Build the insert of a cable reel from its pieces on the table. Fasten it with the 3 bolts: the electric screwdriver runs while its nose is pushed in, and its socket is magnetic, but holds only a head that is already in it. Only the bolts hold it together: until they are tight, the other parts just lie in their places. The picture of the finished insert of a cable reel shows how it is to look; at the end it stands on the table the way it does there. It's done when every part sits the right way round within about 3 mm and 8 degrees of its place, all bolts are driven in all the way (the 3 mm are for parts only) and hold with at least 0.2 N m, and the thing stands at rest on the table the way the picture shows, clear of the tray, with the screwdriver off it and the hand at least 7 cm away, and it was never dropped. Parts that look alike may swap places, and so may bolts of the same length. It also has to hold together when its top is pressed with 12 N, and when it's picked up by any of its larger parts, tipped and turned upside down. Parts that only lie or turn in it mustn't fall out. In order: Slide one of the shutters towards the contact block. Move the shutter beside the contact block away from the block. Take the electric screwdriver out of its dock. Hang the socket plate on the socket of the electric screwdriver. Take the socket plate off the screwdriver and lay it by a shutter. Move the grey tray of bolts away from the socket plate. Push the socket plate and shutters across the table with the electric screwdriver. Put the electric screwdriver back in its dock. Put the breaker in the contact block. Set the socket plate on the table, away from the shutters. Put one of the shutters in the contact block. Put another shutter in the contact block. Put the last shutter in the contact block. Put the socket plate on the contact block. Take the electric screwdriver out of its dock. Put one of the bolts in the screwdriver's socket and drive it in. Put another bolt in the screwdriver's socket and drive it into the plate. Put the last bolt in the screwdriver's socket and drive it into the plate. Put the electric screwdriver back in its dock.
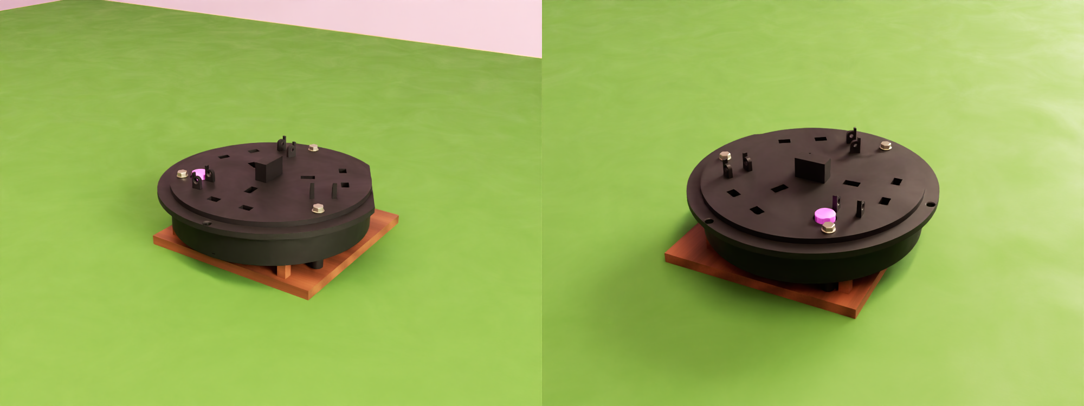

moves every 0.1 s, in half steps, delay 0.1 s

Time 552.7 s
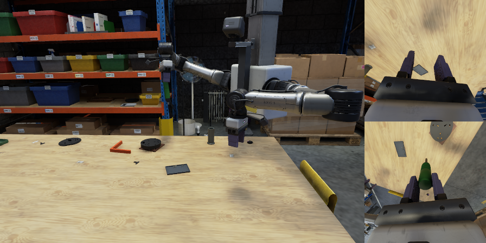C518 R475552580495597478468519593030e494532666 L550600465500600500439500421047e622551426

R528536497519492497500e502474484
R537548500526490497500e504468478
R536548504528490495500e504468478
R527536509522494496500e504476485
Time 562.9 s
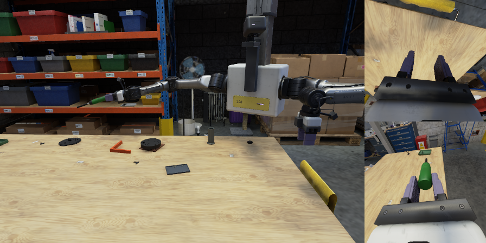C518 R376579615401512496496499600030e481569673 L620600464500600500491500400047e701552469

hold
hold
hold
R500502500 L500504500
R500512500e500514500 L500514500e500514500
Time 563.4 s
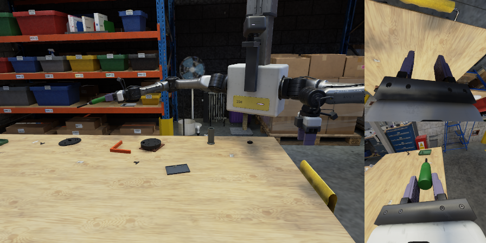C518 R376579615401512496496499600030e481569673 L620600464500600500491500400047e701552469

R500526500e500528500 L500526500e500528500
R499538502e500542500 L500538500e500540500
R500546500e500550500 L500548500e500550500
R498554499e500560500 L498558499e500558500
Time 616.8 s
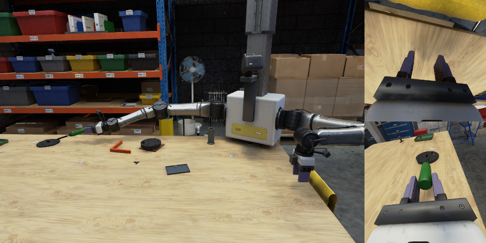C518 R338630609401513495495499600030e461606630 L620641464500600500491500400047e701594469

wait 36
R500496500
R502494501
R504490501
R506490500
R506490500
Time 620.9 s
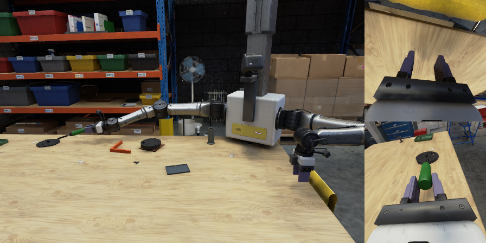C518 R339629609401513495495499600030e462604632 L620641464500600500491500400047e701594469

R504492499
R502492501
hold
hold
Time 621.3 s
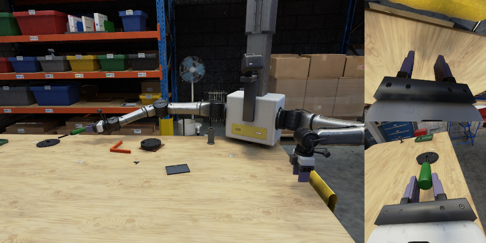C518 R340628609401513495495499600030e462603634 L620641464500600500491500400047e701594469

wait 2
R500498500
R500498506 B500500501
R502498517499502502500 B501500503
R501498527499504502500 B501500507
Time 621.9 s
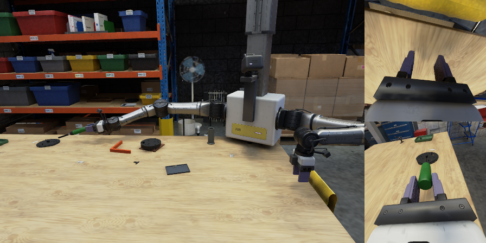C518 R340628609401513495495499600030e462604634 L620641464500600500491500400047e701594470

R502496538501504502500 B501501510
R504498549501504502500 B502501513
R506500562499506502500 B503501515
R504496569499508502500 B503501517
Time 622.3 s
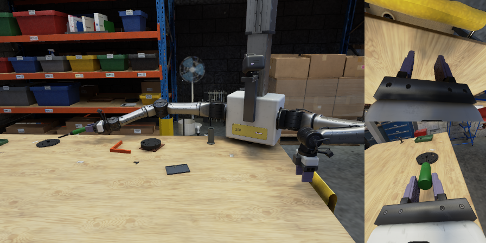C518 R340628609401513495495499600030e462604635 L625641464500600500495500400047e706594472

R505494576499508502500 B503502519
R507496583499508502500 B503502521
R510500587499508502500 B503501522
R509498591499510502500 B503501522
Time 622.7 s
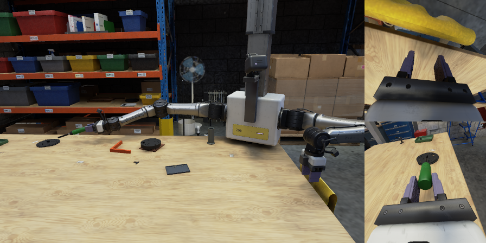C518 R340628609401512495495499600030e462605635 L632641463500600500501500400047e712594477

R506496593499510502500 B503502523
R509496591499508502500 B504502523
R511500590502508501500 B504501523
R508498587500510500500 B503501522
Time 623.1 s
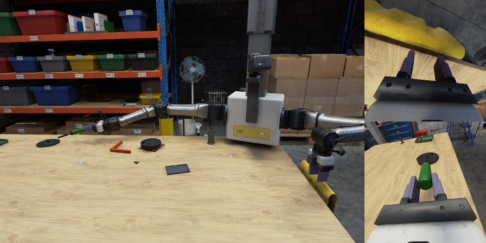C518 R340628609401513495495499600030e462606635 L640641464500600500507500400047e719594483

R505496580499508502500 B503501521
R506498576499508502500 B503501519
R507498568499506502500 B503501517
R505498557499506502500e514512533 B502501515
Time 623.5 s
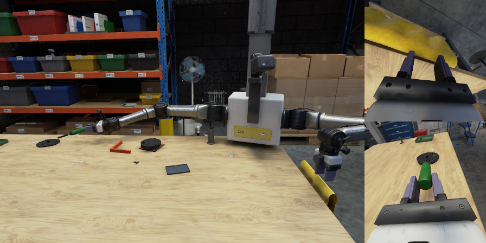C518 R340628608401513495495499600030e462607633 L647641465500600500513500401047e725594488

R504496549 B502501513
R504496538501504502500 B502500510
R501496527 B501500507
R498496514
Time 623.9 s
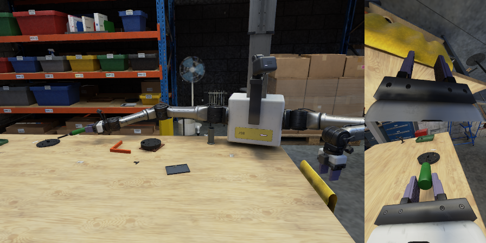C518 R340628607401512495495499600030e463609633 L650641465500600500516500401047e728595491

hold
hold
hold
hold
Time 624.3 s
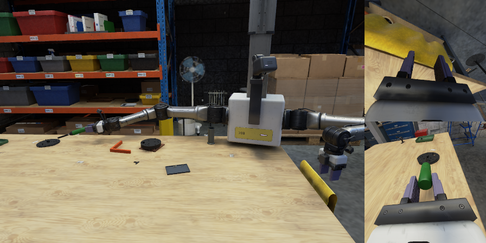C518 R340628608401512495495499600030e463609633 L651641465500600500516500401047e728595491

hold
hold
hold
hold
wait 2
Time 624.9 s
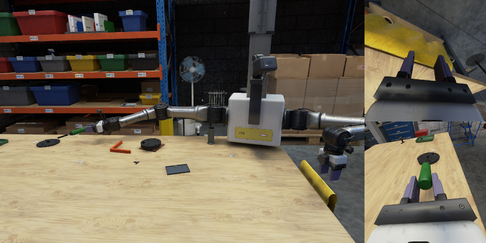C518 R340628608401512495495499600030e463609633 L651641465500600500516500401047e728595491

R500498500
R500500500 L500502500
Re499492498
hold
Re497480495 L498500499e501482498
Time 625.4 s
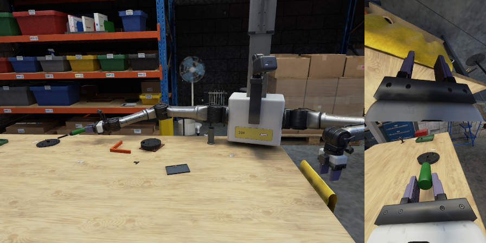C518 R340628608401512495495499600030e463608632 L651641465500600500516500401047e728594491

R498496499 L498500499
hold
R500500500 L499502502
hold
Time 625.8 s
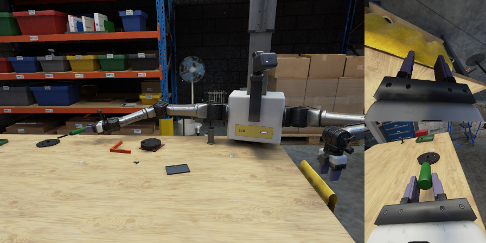C518 R340628608401512495495499600030e462606632 L651641465500600500516500401047e728592491

hold
hold
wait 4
R498498501
R497498503
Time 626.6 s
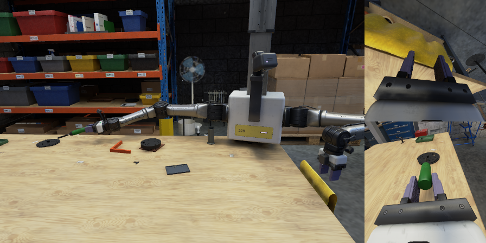C518 R340628608401512495495499600030e462606632 L651641465500600500516500401047e728592491

R495498505
R494500509499498502500
R493500511
R493500511499500504500
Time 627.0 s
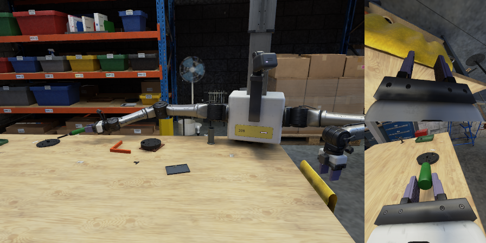C518 R339629609401512494494499600030e462606631 L651641465500600500516500401047e728592491

R492500508
R491498510499498502500
R493500512499498502500
R493500512
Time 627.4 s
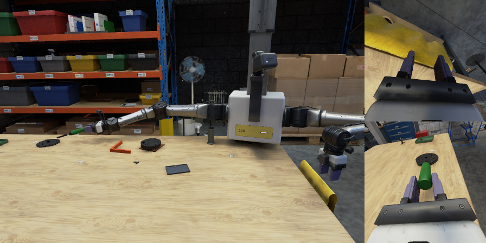C518 R337629611401511493493499600030e461606629 L651641465500600500516500401047e728592491

R493500511499500504500
R491502510499498504500e494494484
R491502512
R491502512
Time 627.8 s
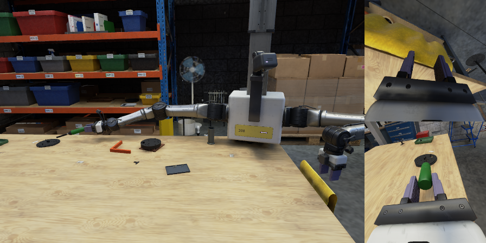C518 R335630614401510492492499600030e460606625 L651641465500600500516500401047e728592491

R491500510
R492500506499500502500
R493500502
R493500502
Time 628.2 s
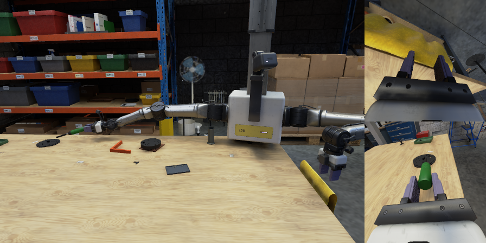C518 R334630616401510492492499600030e459606621 L651641465500600500516500401047e728592491

R494500500
R494500498
R494500500
R494500500
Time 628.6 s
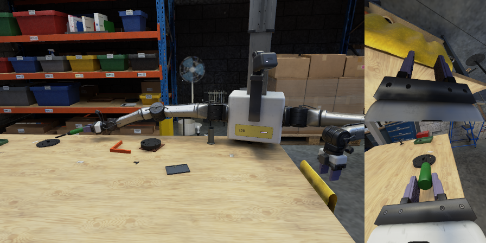C518 R333631616401510492492500600030e457606617 L651641465500600500516500401047e728592491

R496500501499500502500
hold
R498498501
hold
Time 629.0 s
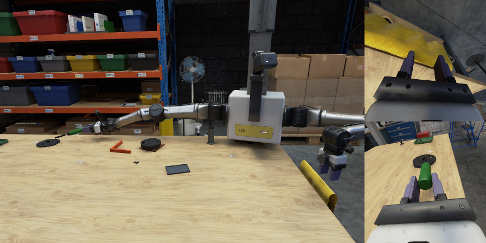C518 R332631616401510492492500600030e457607615 L651641465500600500516500401047e728592491

R498498501
hold
hold
hold
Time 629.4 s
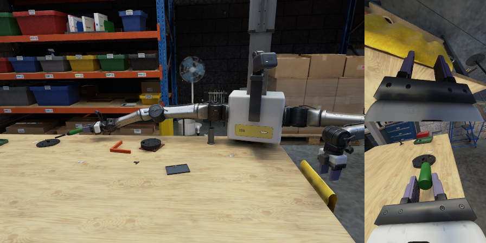C518 R332631616401510492492500600030e457607614 L651641465500600500516500401047e728592491

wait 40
R498500499
R498502499
R498502499
R500502500
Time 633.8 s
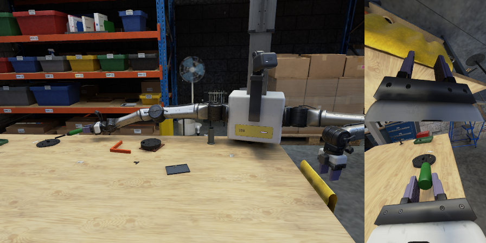C518 R332632616401510492492500600030e457608613 L651641465500600500516500401047e728592491

R500502500
R499502502
R498502499
R498502499
